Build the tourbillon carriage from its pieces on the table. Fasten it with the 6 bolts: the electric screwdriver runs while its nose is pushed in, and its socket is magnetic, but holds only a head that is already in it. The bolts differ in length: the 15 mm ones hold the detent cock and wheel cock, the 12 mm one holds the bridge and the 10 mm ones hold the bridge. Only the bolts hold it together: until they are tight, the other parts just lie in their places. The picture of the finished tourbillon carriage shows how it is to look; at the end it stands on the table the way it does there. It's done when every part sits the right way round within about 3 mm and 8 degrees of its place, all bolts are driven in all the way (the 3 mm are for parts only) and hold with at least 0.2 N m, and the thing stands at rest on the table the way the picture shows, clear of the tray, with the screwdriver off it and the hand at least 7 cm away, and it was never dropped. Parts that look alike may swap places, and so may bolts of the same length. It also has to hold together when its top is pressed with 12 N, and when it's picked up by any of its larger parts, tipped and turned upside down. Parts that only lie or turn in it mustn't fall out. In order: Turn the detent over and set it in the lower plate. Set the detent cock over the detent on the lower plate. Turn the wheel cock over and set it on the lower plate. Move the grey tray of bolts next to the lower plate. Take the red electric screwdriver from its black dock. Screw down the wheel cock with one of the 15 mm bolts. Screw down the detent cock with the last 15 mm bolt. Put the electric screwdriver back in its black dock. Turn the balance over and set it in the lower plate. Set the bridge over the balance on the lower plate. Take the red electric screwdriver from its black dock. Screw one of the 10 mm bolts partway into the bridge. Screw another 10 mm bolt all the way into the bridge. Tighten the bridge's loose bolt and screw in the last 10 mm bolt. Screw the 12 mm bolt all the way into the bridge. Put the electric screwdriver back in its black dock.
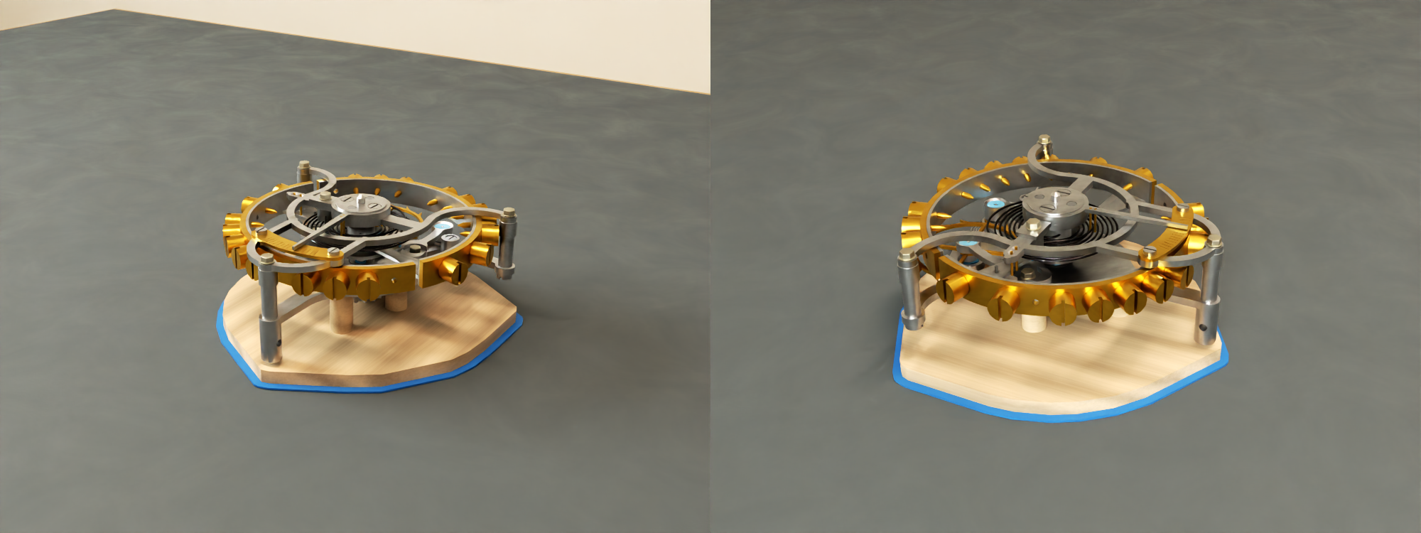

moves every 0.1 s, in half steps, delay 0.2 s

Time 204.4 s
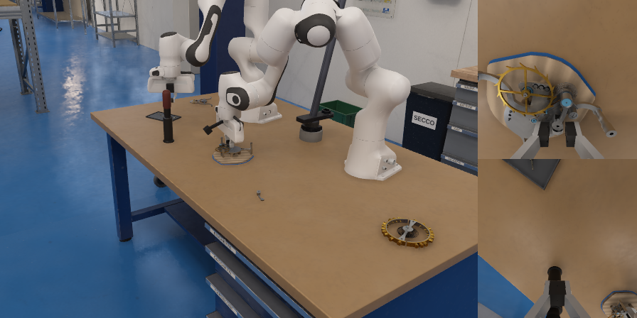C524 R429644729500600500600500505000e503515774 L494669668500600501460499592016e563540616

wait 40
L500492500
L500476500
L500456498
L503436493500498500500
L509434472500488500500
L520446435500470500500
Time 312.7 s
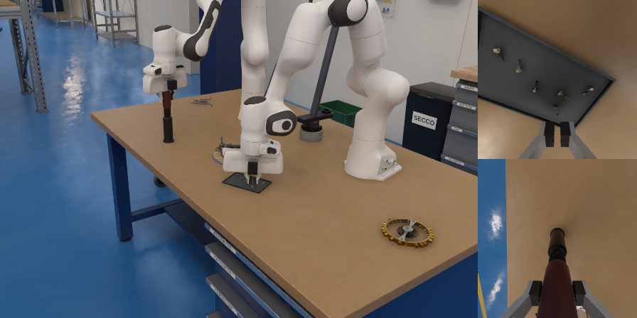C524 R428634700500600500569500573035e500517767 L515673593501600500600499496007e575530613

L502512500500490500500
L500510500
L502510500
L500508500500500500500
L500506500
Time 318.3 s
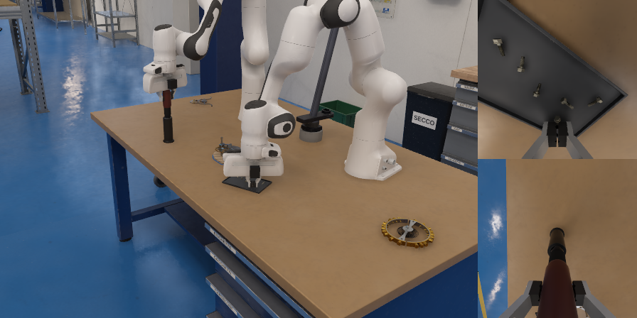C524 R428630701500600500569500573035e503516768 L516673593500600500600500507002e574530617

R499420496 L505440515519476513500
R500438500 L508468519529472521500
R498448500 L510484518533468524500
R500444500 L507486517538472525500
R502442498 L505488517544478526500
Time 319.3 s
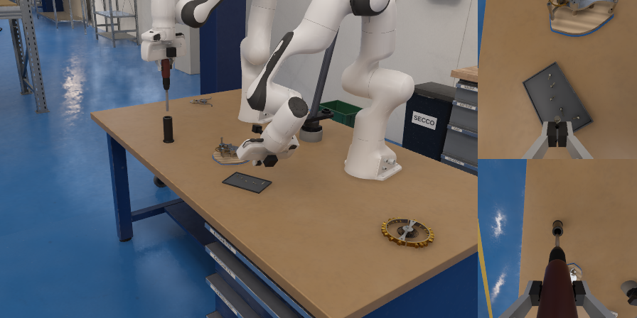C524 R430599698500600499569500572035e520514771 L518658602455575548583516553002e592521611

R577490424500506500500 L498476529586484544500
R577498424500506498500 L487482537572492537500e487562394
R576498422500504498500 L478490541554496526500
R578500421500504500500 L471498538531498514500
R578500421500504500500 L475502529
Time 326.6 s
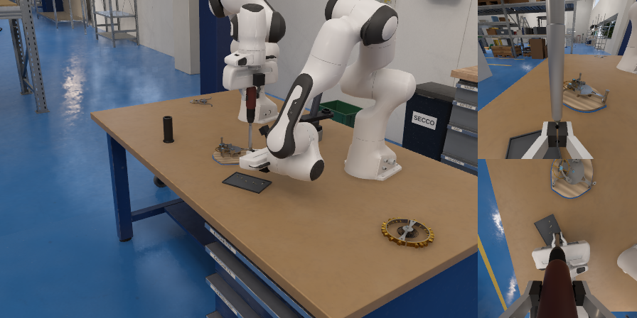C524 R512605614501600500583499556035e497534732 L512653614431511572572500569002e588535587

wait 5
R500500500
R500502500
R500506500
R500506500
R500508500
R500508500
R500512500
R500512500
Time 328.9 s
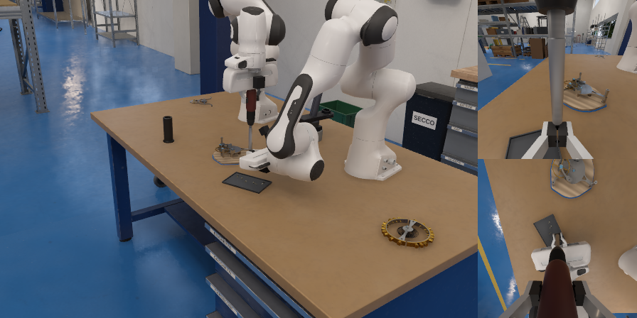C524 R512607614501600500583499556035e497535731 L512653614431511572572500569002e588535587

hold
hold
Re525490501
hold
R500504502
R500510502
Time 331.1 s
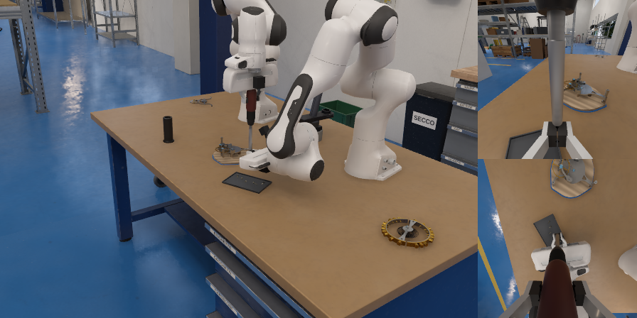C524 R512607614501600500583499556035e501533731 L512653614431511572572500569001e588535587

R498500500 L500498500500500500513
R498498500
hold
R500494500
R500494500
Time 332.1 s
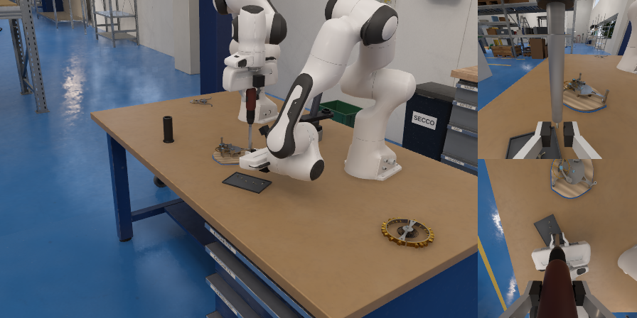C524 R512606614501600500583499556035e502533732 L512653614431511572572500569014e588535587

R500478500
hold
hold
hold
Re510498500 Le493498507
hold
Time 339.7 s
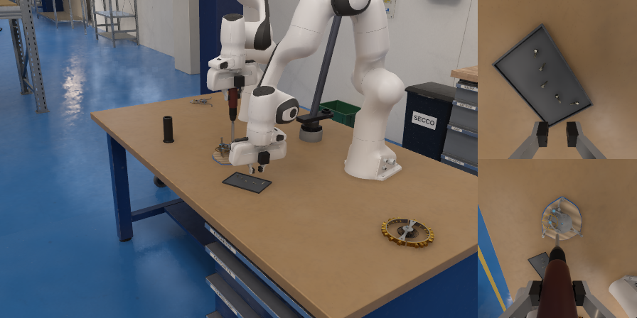C524 R497618653501600499583500556035e515516760 L518667598500600502591500541017e580525625

hold
hold
hold
hold
hold
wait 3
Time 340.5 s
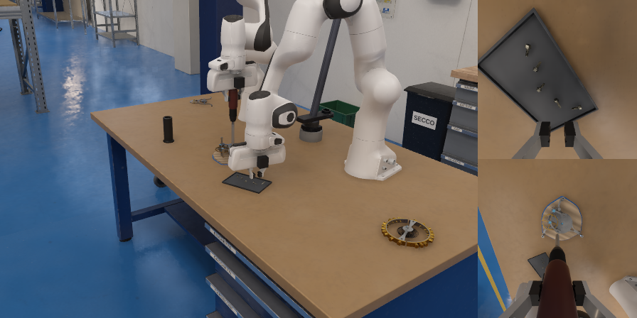C524 R497618653501600498583500556035e515516761 L519670598500600500591500541017e577526625

hold
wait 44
L500506500500500500495
L500516502
L502524502500498500500
L502524502
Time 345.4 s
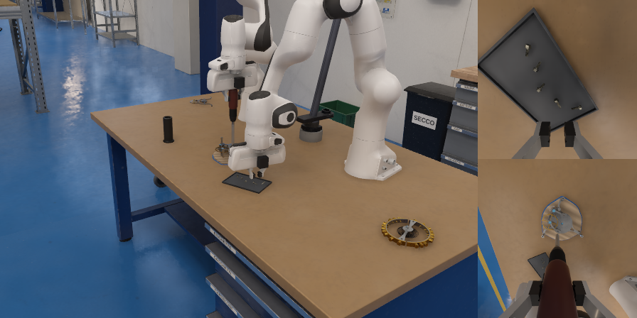C524 R497618653501600498583500556035e515516761 L519670598500600500591500541012e576526625

L500520500
L500516500
L500512500
L500510500
L498506500
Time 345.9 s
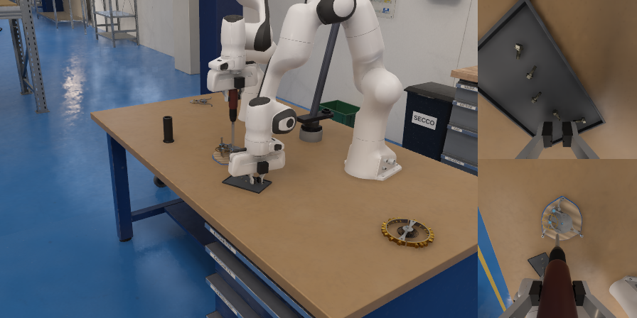C524 R497618653501600498583500556035e515516761 L519676598500600500591500542012e571530624

L500504500
L500502500
L500502500
L500502500500498500496
hold
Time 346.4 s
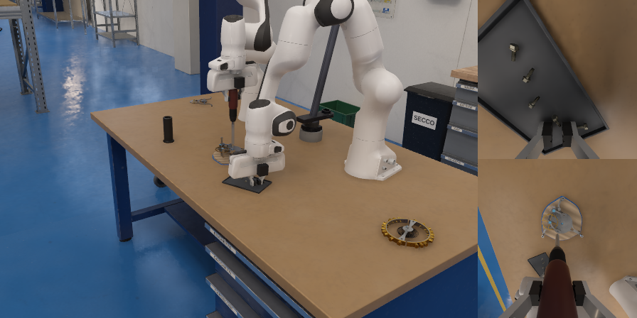C524 R497618653501600498583500556035e515516761 L519677598500600500591500542012e570531624

L500500500500500500497
L500500500
L500502500500500500497
hold
L500500500
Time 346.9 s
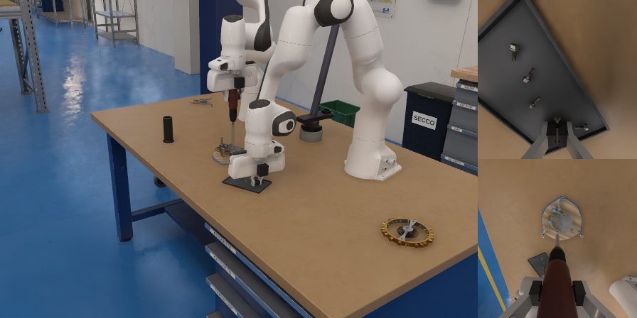C524 R497618653501600498583500556035e515516761 L519677598500600500591500542002e570531624

hold
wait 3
Le496502513
hold
hold
L500500500500500500500
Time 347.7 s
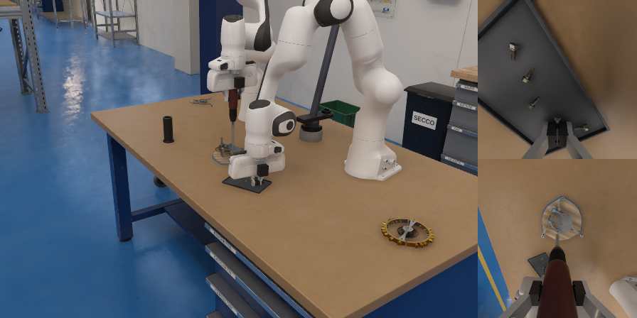C524 R497618653501600498583500556035e515516760 L519677598500600500590500543002e570531625

hold
hold
hold
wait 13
R500502502
R499508504
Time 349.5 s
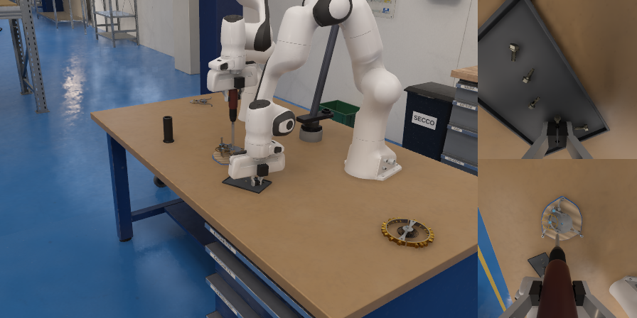C524 R497618653501600498583500556035e515516761 L519677598500600500591500542002e570531625

R499510506
R499508506
R498504502
R498504500
R500504500
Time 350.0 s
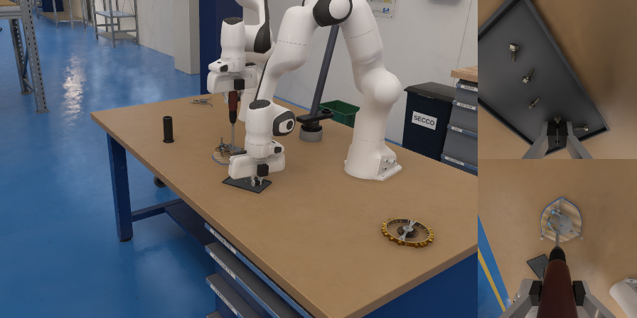C524 R497620654501600498583500556035e515516760 L519677598500600500591500543002e570531625

R500504500
R500504500
R500504500
hold
hold
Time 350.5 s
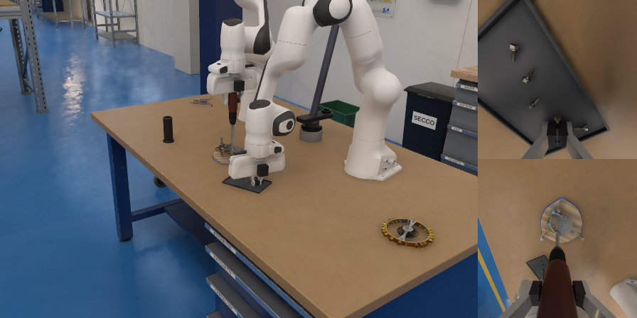C524 R497621654501600499583500556035e515516760 L519677598500600500591500542002e570531625

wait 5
R500500502
R500498502
R500496502
hold
hold
hold
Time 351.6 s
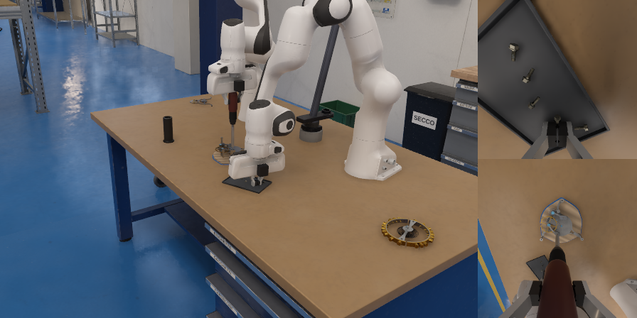C524 R497621655501600498583500556035e515516760 L519677598500600500591500543002e570531625

R500502500
R500504500
hold
R500500500
hold
hold
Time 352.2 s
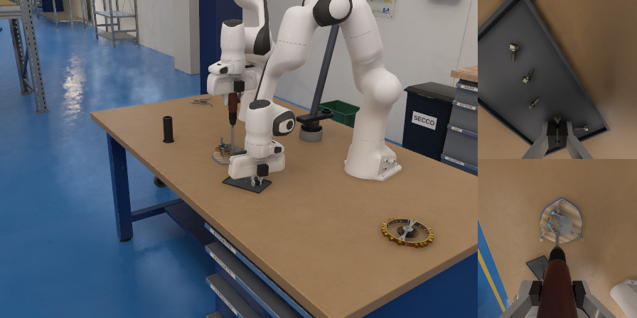C524 R497622655501600498583500556035e515516760 L519677598500600500591500542002e570531625

hold
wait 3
R500502500
R500508498
R500512498
R500512500
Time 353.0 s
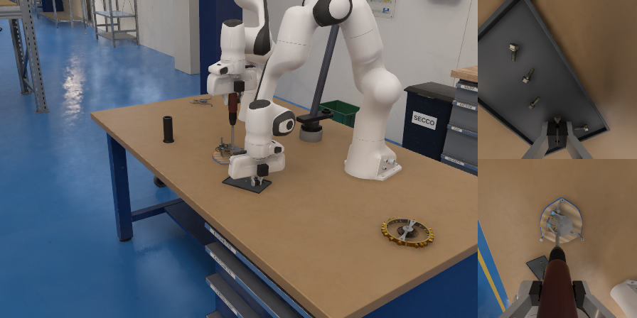C524 R497622655501600498583500556035e514516759 L519677598500600500591500543002e570531625

R500512500
R500514500
R500512500
R500510502
R500510502
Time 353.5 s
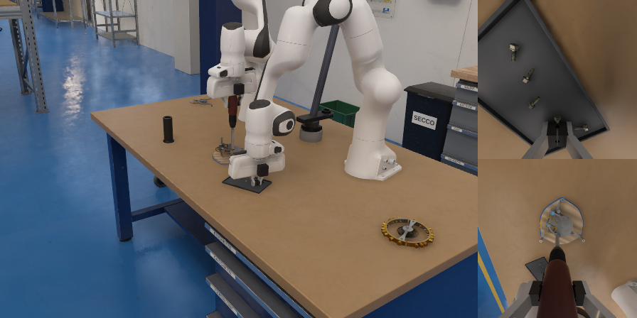C524 R497624654501600499583499556035e513517758 L519677598500600500591500542002e570531625

hold
hold
hold
hold
R500510502
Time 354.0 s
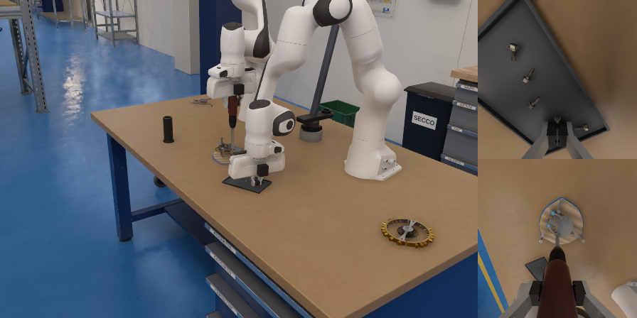C524 R497624654501600499583499556035e513517758 L519677598500600500591500543002e570531625

hold
hold
hold
hold
R500510502
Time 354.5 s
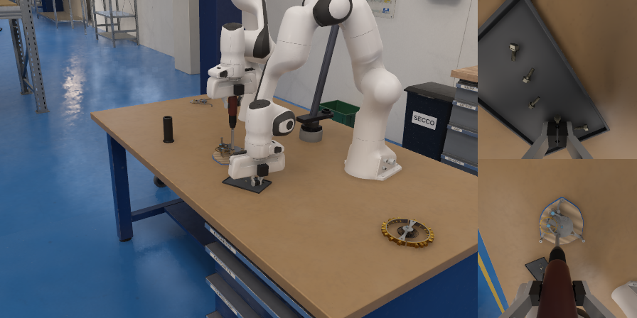C524 R497625654501600499583500556035e513517758 L519677598500600500591500542002e570531625

hold
hold
hold
hold
hold
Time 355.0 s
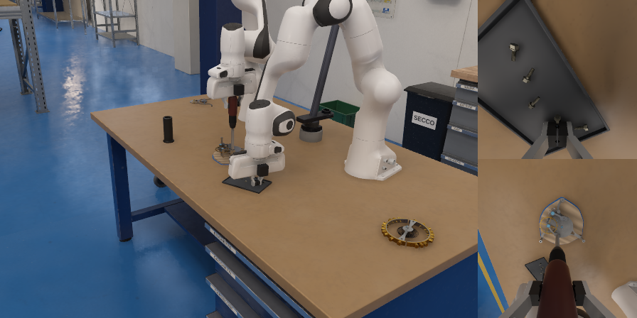C524 R497625654501600499583500556035e513517758 L519677598500600500591500542002e570531625

R500510500
hold
hold
hold
hold
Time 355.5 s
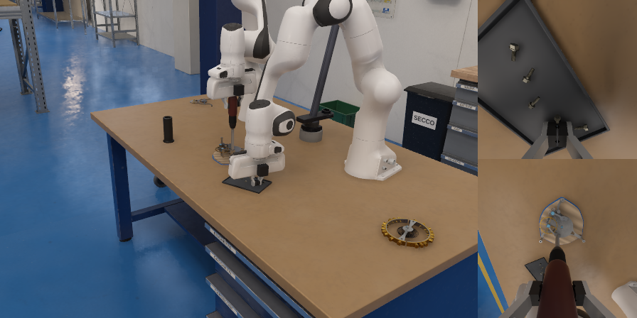C524 R497625654501600499583499556035e512517758 L519677598500600500591500542002e570531625

hold
hold
R500510502
hold
hold
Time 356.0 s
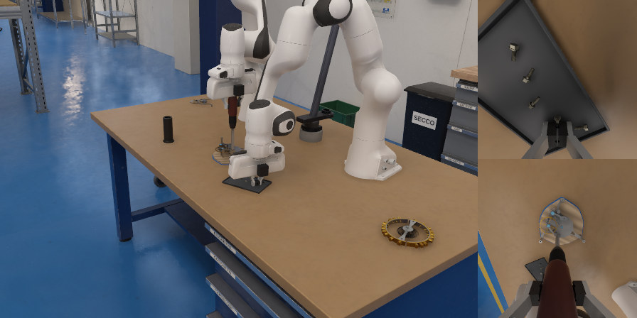C524 R497625654501600499583499556035e512517758 L519677598500600500591500542002e570531625

hold
hold
hold
R500510502
hold
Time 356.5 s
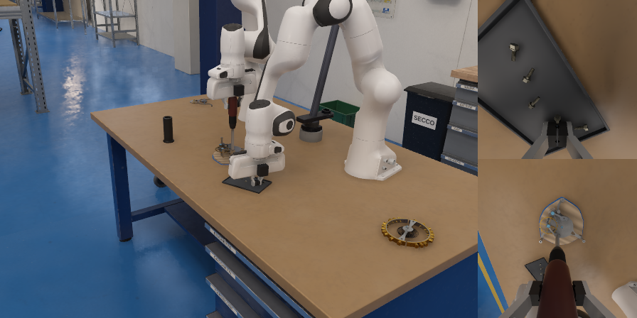C524 R497625654501600499583500556035e512517758 L519677598500600500591500542002e570531625

hold
hold
hold
hold
hold
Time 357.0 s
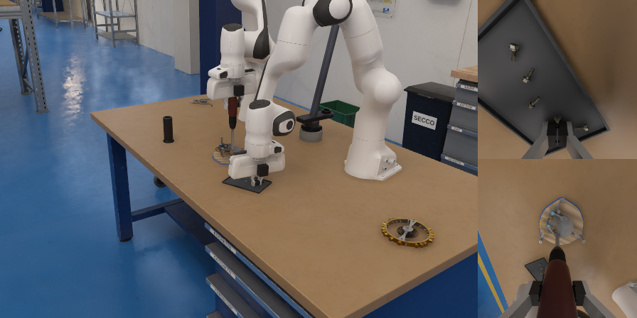C524 R497625654501600499583500556035e512517758 L519677598500600500591500542002e570531625

hold
hold
hold
hold
R500510500
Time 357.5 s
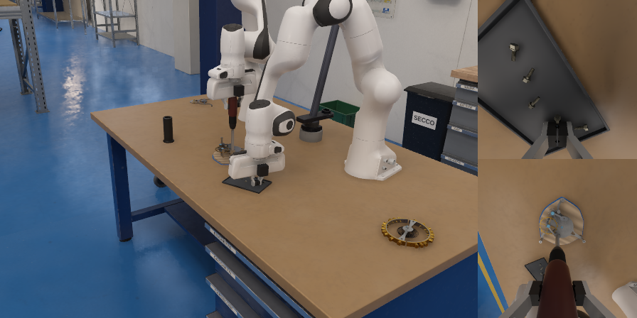C524 R497625654501600499583500556035e512517758 L519677598500600500591500542002e570531625

hold
hold
R500508502
hold
hold
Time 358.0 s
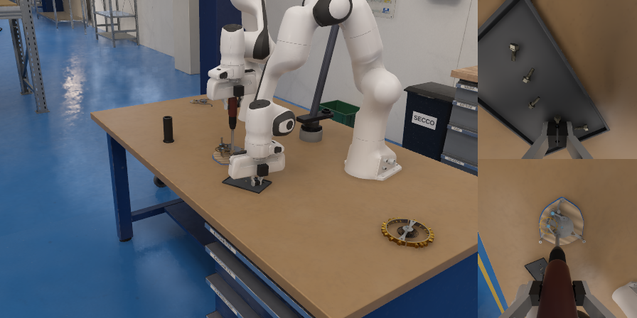C524 R497626654501600499583499556035e512517758 L519677598500600500591500542002e570531625

R500510502
hold
hold
hold
hold
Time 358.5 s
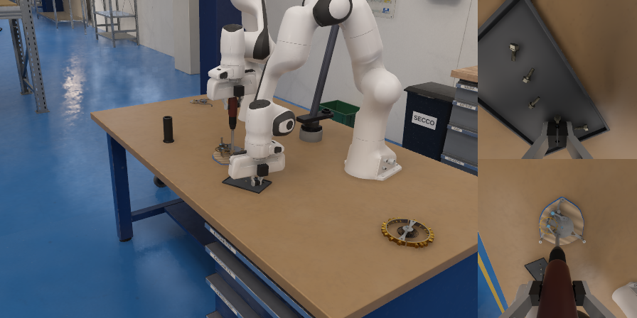C524 R497626654501600499583500556035e512517758 L519677598500600500591500542002e570531625

hold
hold
hold
hold
hold
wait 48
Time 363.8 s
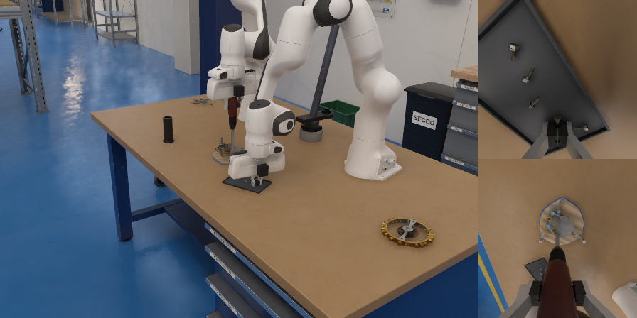C524 R497626654501600499583500556035e512517758 L519677598500600500591500542002e570531625

hold
R500504502 L500490500
R500494502 L500474498
R500484502 L500454500510496508500
R500478500 L501438506525492522500e566460471
R502466498 L504434507537490531500
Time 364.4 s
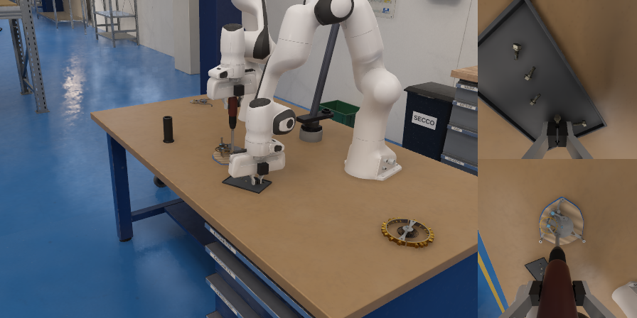C524 R497625655501600499583500556035e513517759 L519674598499600501590500543002e574528625

R504458491 L502450512541490535500
R507454484 L503470514545488534500
R509452482 L501478514545488534500
R515452462 L499476515554488538500
R525450432 L499474516570488547500
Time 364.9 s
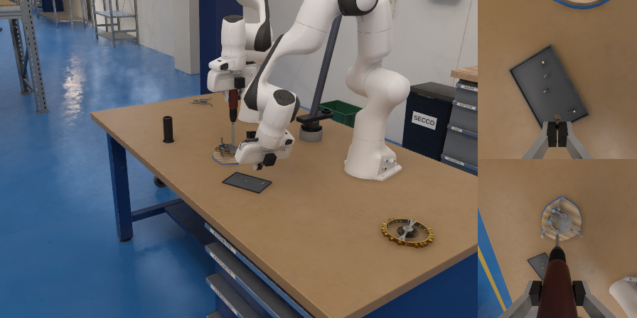C524 R498616652501600498583500556035e516516761 L520662601470591530584510553002e588521617

R534452412 L498472519582486555500
R536454405 L496468521587488558500
R538456405 L489472527578490552500e481554396
R536454405 L480480532563494539500
R533460410 L471490538540498525500
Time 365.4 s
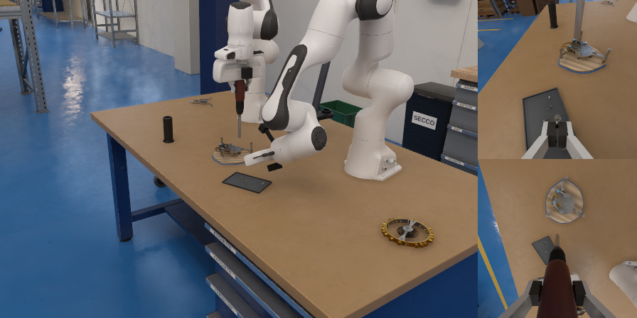C524 R505603634501600499583500556035e508521748 L519655606436538567574506567002e588528599

R529476419 L470500536519500513500
R519500443 L478502525
R509520472
R502522491
R500512500
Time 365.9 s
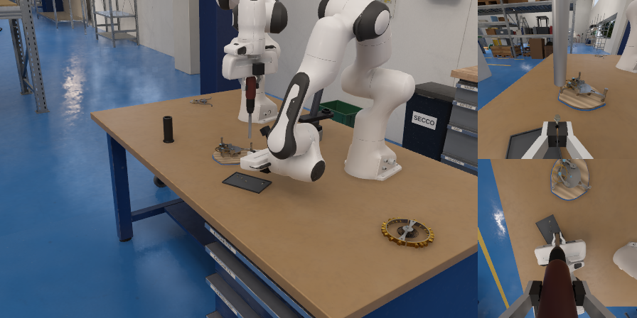C524 R512598614501600499583500556035e504531733 L512653614431511572572501569002e584534592

hold
hold
R500498500
hold
hold
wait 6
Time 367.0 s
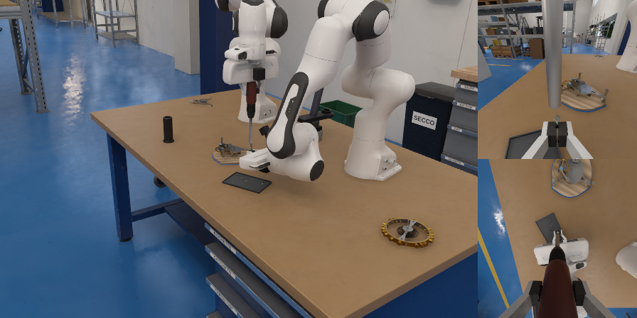C524 R512601614501600499583500556035e504531733 L513653614431511572572500569002e584534592

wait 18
R500504502
R501512504
R501514504
R500512502
R500508500
R500508500
hold
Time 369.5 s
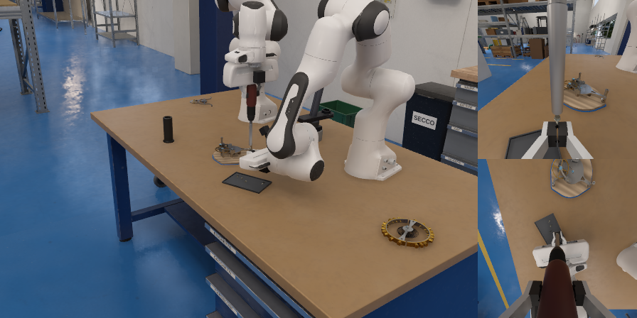C524 R513604614501600498583500556035e504531733 L513653614431511572572500569002e584534592

hold
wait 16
R498500500
R498502500
R498506500
R500508500
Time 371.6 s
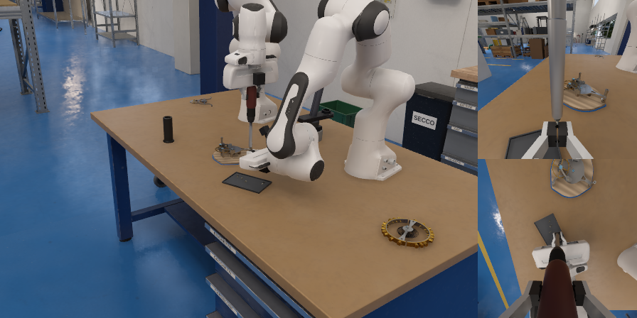C524 R512605615501600499583500556035e503531733 L513653614431511572572500569002e584534592

R500508500
R500510500
R500512500
R500512502
R500512502
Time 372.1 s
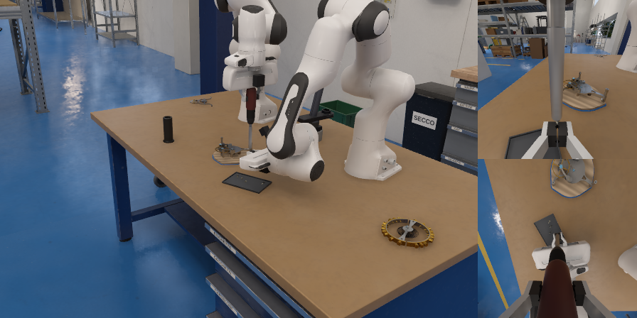C524 R512607614501600499583500556035e503531733 L513654614431511572572500569002e584534592

hold
R500510500
hold
hold
R498504500
